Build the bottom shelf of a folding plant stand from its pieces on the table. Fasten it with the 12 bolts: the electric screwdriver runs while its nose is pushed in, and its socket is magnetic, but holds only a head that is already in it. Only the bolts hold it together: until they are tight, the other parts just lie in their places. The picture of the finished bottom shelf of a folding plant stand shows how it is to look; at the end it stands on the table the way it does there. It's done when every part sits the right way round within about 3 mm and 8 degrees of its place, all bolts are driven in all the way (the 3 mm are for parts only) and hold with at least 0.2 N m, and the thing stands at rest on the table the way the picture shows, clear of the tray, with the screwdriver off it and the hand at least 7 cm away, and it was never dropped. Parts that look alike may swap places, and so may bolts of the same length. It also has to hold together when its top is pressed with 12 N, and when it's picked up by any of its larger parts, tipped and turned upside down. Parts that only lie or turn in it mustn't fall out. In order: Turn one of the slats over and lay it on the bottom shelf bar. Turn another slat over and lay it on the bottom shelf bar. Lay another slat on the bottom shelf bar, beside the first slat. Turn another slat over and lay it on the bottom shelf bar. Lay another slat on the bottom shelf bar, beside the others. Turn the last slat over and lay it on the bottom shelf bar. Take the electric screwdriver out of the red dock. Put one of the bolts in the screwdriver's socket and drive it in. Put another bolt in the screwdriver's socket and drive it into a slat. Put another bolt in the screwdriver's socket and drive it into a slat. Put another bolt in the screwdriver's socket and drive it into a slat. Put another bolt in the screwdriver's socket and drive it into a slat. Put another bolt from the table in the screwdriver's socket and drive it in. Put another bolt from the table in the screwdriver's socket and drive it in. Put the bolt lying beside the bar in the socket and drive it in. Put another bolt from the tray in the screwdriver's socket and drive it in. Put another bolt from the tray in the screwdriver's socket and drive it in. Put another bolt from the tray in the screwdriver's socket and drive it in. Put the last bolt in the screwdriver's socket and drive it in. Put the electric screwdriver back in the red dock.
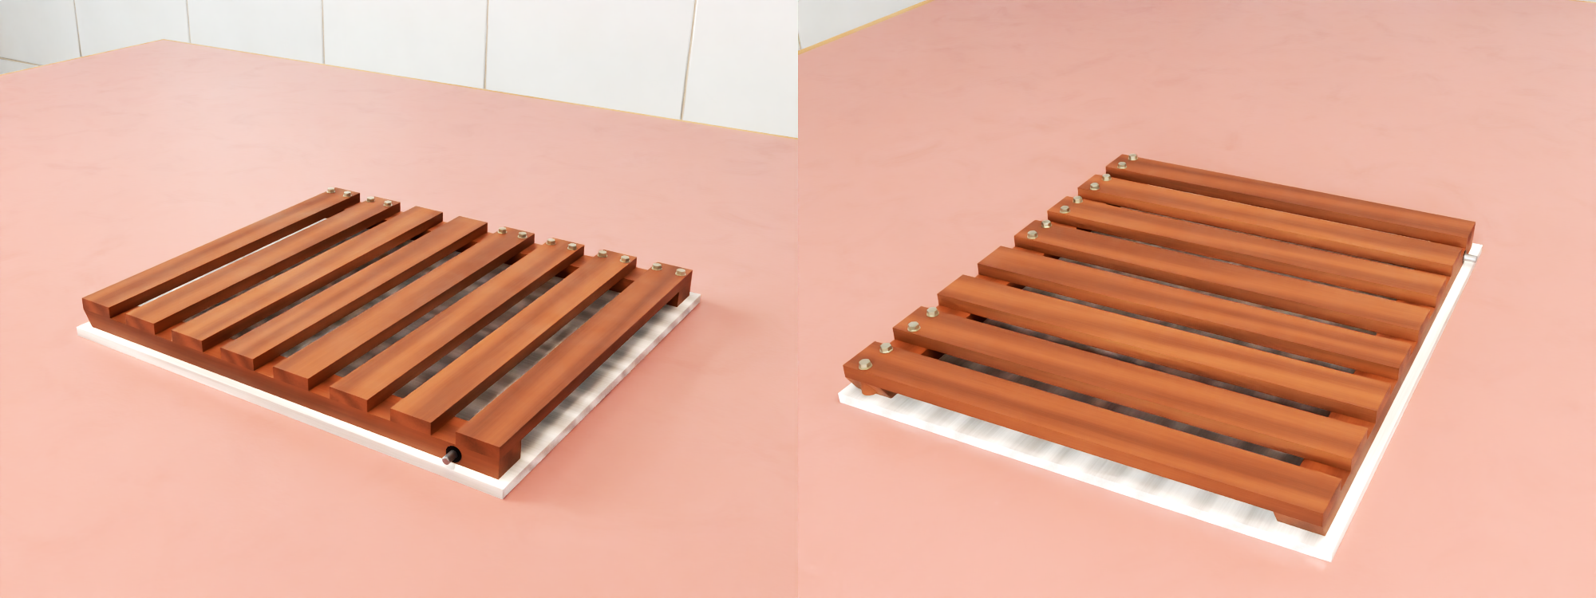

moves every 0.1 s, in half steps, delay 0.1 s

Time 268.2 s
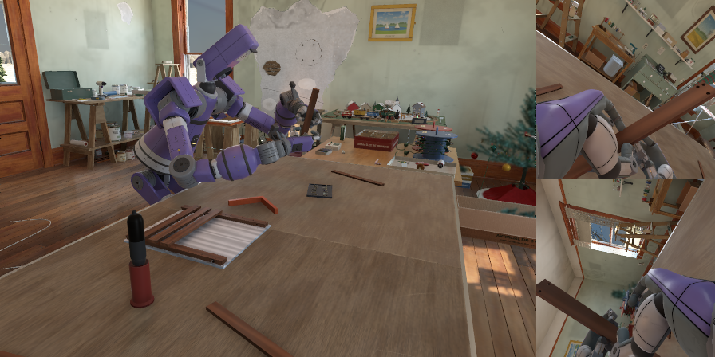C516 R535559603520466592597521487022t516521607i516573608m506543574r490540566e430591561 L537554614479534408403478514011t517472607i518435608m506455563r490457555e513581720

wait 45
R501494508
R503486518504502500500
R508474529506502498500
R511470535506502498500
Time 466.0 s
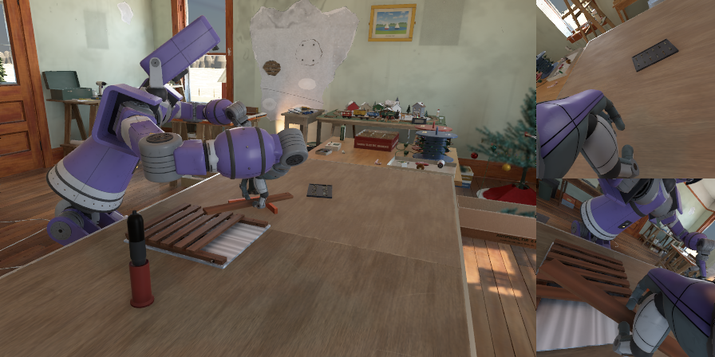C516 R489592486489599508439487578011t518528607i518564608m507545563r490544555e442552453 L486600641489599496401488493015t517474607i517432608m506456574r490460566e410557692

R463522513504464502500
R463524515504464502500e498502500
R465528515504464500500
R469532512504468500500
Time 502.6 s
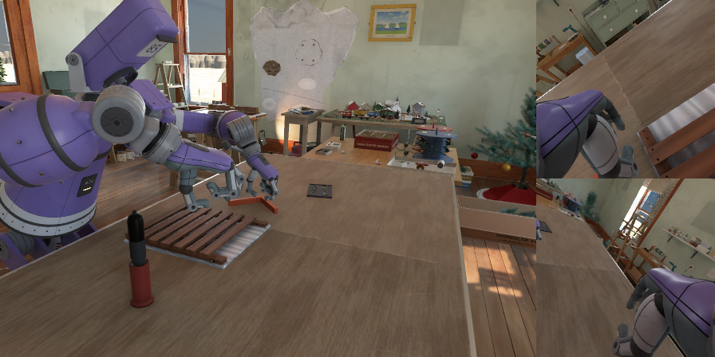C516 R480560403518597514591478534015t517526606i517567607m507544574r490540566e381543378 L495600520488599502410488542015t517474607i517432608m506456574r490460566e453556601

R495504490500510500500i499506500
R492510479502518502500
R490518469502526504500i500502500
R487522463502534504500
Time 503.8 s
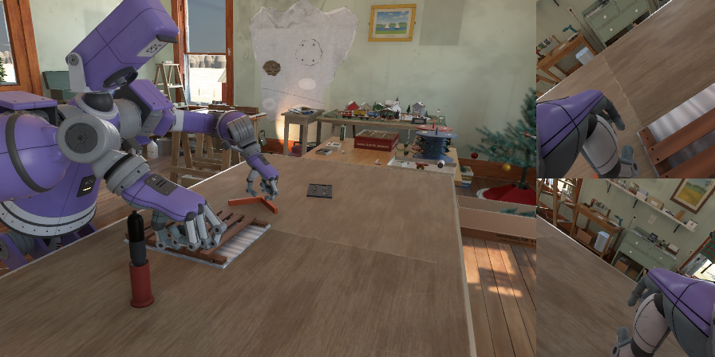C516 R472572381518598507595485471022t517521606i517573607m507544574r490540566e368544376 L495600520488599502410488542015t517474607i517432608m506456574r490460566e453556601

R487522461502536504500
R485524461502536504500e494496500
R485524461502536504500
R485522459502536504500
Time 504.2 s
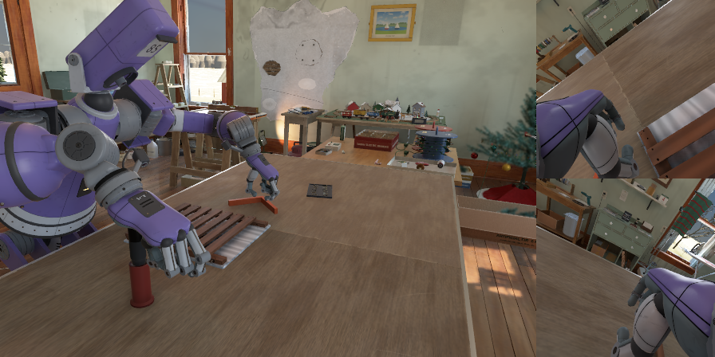C516 R469577372516599504583488446022t517521606i517573607m507544574r490540566e366544376 L495600520488599502410488542015t517474607i517432608m506456574r490460566e453556601

R485524459502536504500
R483524459502538504500
R483522461502536504500
R483524461502536504500
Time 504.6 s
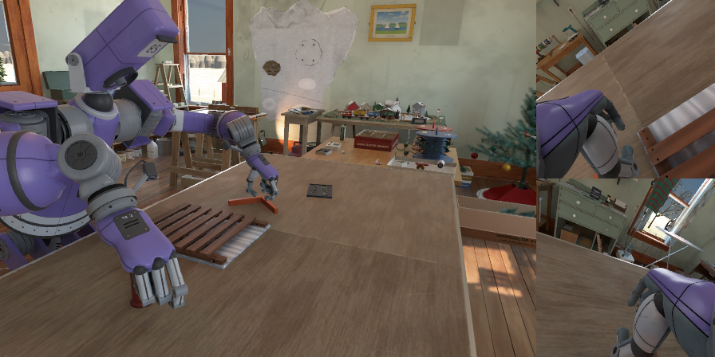C516 R465582363514599501566492425022t517521606i517573607m507544574r490540566e367545376 L495600520488599502410488542015t517474607i517432608m506456574r490460566e453556601

R485524459502536504500
R485524459502536504500
R487524459502538506500
R487526459502538506500
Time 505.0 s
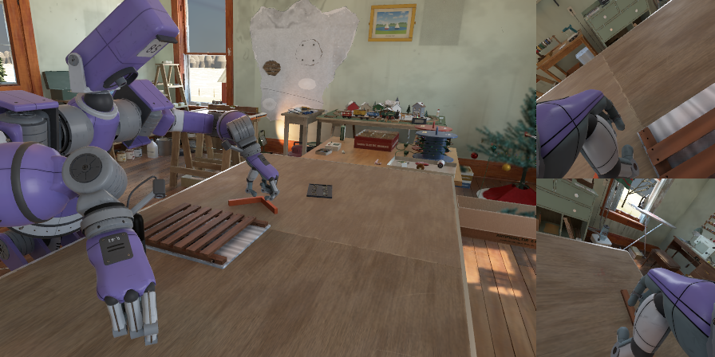C516 R462587355512599500546494412022t517521606i517573607m507544574r490540566e369547376 L495600520488599502410488542015t517474607i517432608m506456574r490460566e453556601

R485526459502538504500
R483524457500536504500
R485522459502536504500e524500504
R485522459502536504500
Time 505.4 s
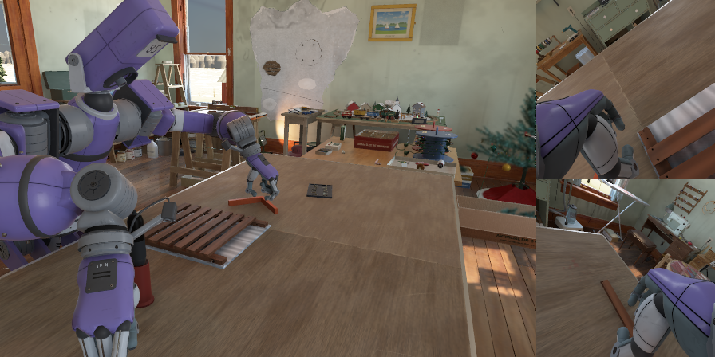C516 R458593345508600498517497401022t517521606i517573607m507544574r490540566e374549377 L495600520488599502410488542015t517474607i517432608m506456574r490460566e453556601

R485522457502538504500
R485524459502536504500
R487524459502536504500
R487524459502538506500
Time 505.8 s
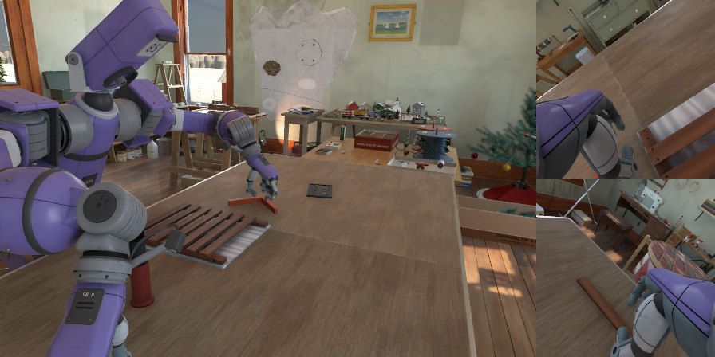C516 R455597336504600499490499401022t517521606i517573607m507544574r490540566e380549378 L495600520488599502410488542015t517474607i517432608m506456574r490460566e453556601

R487526457502536504500
R485532461500534504500
R487542467500528504500
R494544479500518502500
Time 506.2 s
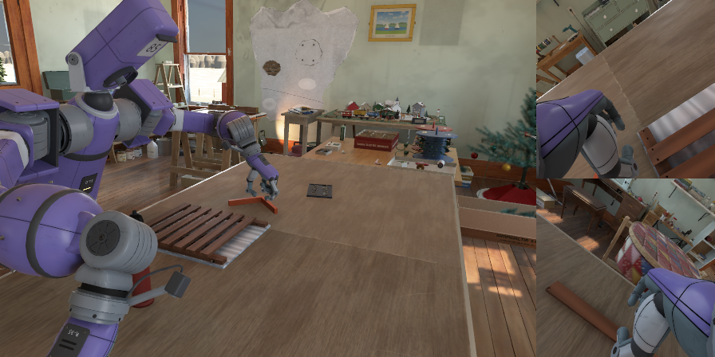C516 R452604327501600500464500407022t517521606i517573607m507544574r490540566e390552381 L495600520488599502410488542015t517474607i517432608m506456574r490460566e453556601

R499540490500510500500
R500528498
hold
hold
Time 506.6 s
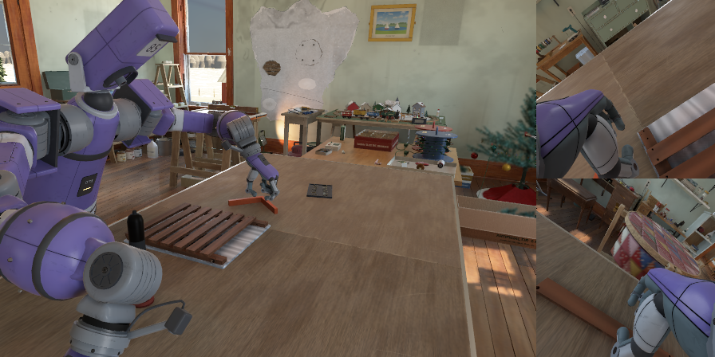C516 R451611325500600500458500409022t517521606i517573607m507544574r490540566e395555383 L495600520488599502410488542015t517474607i517432608m506456574r490460566e453556601

R500500500
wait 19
R502508500
R506518500
R508528501500498502500
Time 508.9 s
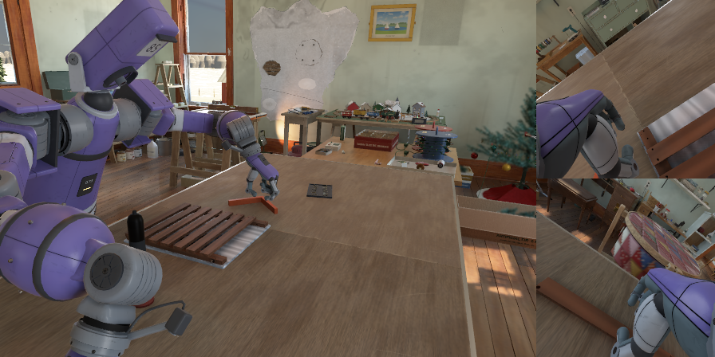C516 R452612325500600500458500409022t517521606i517573607m507544574r490540566e395556383 L495600520488599502410488542015t517474607i517432608m506456574r490460566e453556601

R508534501
R508532501
R504524500
R502518500
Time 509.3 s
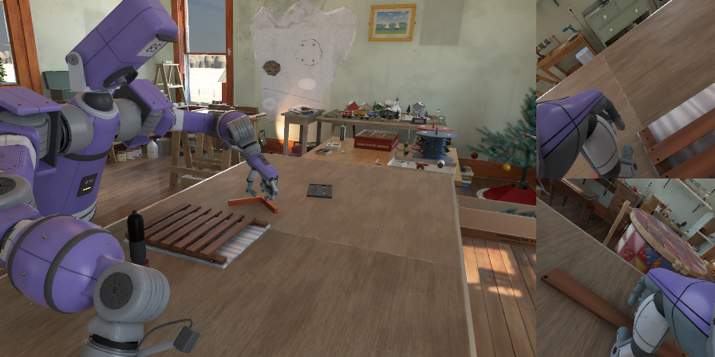C516 R453618325499600500459500409022t517521606i517573607m507544574r490540566e398558386 L495600520488599502410488542015t517474607i517432608m506456574r490460566e453556601

R500516500
R500510500
hold
Rt500501500i500499500
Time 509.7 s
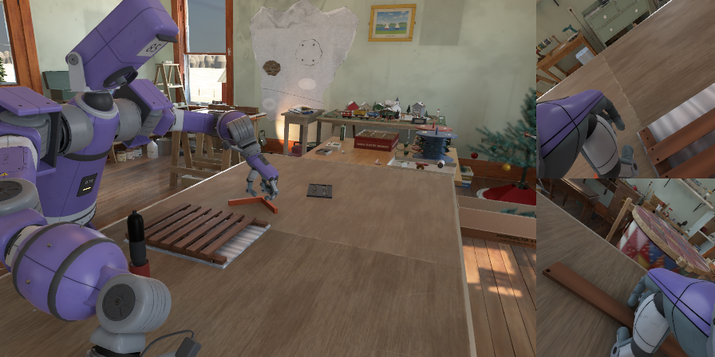C516 R453622325500600500459500409022t517521606i517573607m507544574r490540566e399560387 L495600520488599502410488542015t517474607i517432608m506456574r490460566e453556601

Rt500505500i500495500
hold
Rt501504500
Ri501496501
Ri500496501
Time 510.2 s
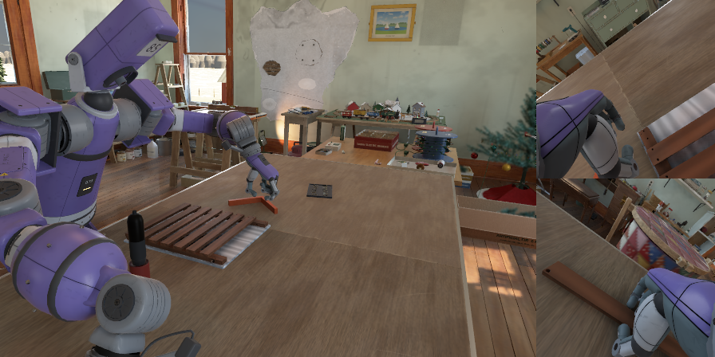C516 R453622325500600500459500409016t517525606i517569607m507544574r490540566e399560387 L495600520488599502410488542015t517474607i517432608m506456574r490460566e453556601

Rt500502500i500496501
Rt500503500i500495500
Rt500504500i501495500
Rt500500499i500498499
Rt500502498i501497498m500500499r500500499
Rt500505498i501495497m500500497r500500497
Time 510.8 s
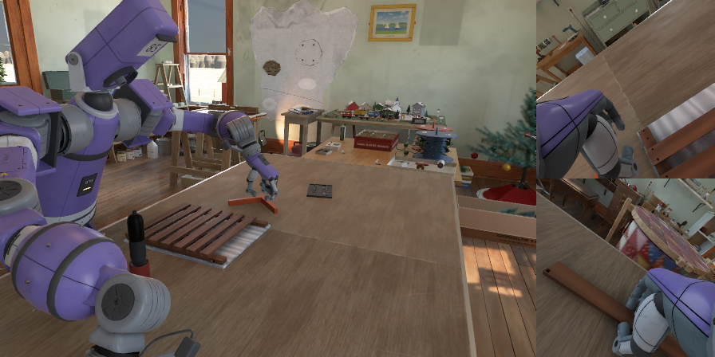C516 R453621325500600500459500409011t517528607i518564608m507544574r490540566e399560386 L495600520488599502410488542015t517474607i517432608m506456574r490460566e453556601

hold
Rt501506498i501493498m500500497r500500497
Rm500500497r500500497
Rm500500497
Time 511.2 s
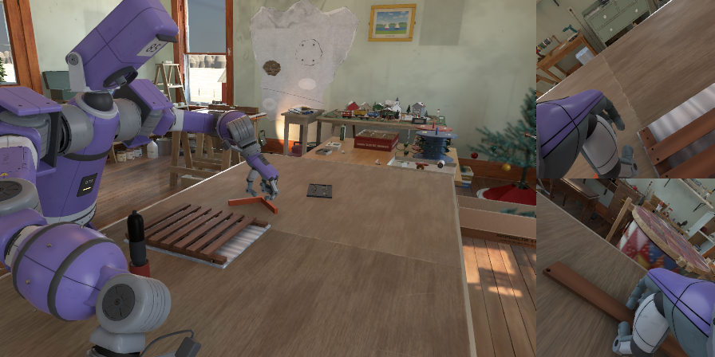C516 R453622325500600500459500409011t517528606i518564608m507544571r490541563e399560387 L495600521488599502410488542015t517474607i517432608m506456574r490460566e453556601

R500502500m500500497r500500497
Rm500500497r500501497
Rm500500497
Rm500500497r500501498
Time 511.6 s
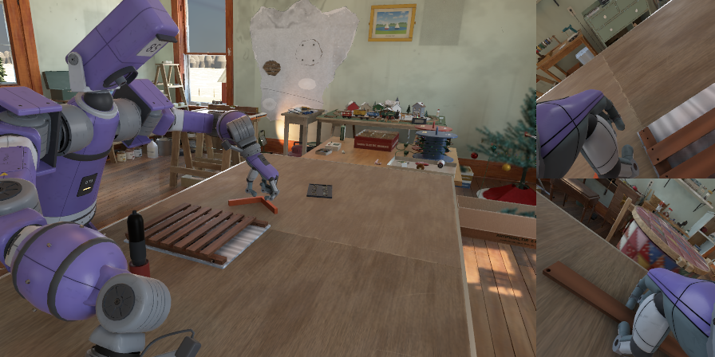C516 R453622325500600500459500409011t517528606i518564608m507544567r490541559e399560386 L495600520488599502410488542015t517474607i517432608m506456574r490460566e453556601

Rr500501498
R500494500m500501498 L500498496t499505500i499495500
R500482500r500501499e495486492 L503496490498498502500t499506500i499494500
R500458500 L506492480494496506500
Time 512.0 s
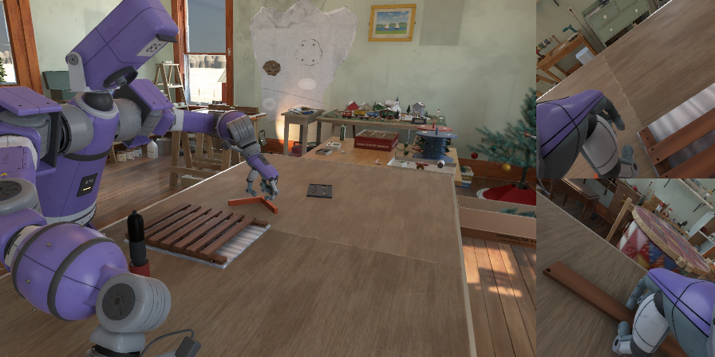C516 R453621326499600500459500409011t518528607i518564608m507544564r490542556e399560386 L495600520488599502410488542016t517475607i517431608m506456574r490460566e453556601

R498432500 L506486468489494509500t500502500
R502410506502498498500 L507480456485492513500
R505402514504496494500 L508480446483490515500
R514414527511494487500 L508480442483490515500
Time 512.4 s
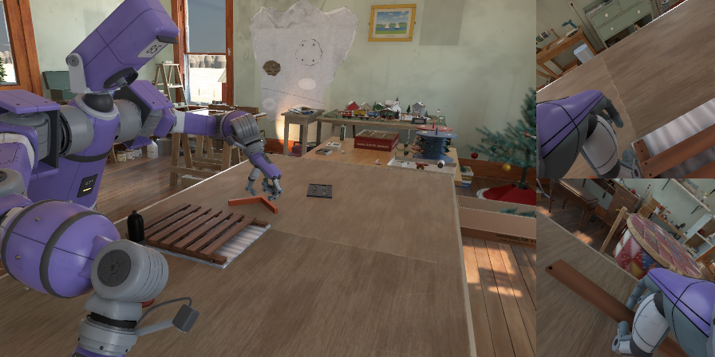C516 R453611326500600500459500409011t518528607i518564608m507545563r490543556e396554383 L496598515483598496409486539024t516480607i517426608m506456574r490460566e457559596

R523436542518490479500e471472488 L509480440481490515500
R530458552522488476500i501493497 L511482441481490517500
R534472553522488474500t499505498 L510480443481490517500
R534482553522488474500 L510480445483490515500
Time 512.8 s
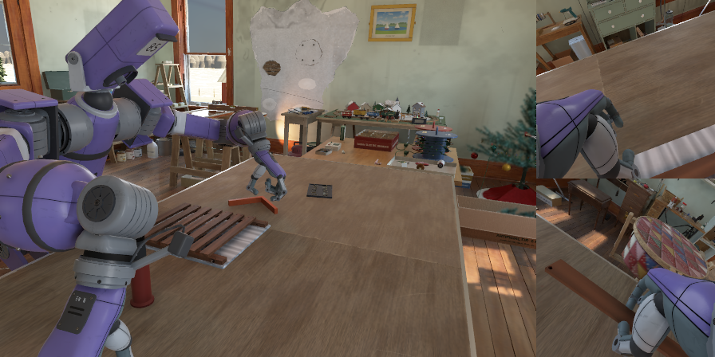C516 R457594333511599509465512407011t518528607i518564608m507545563r490543556e390548380 L498593502473594481408480535024t516480607i517426608m506456574r490460566e463562587

R532482553522486474500 L510478445483488515500
R532482555522486474500 L512478443481488515500
R532480553522488474500 L512478443481490515500
R532480555524488472500e480500494 L512478443481490517500
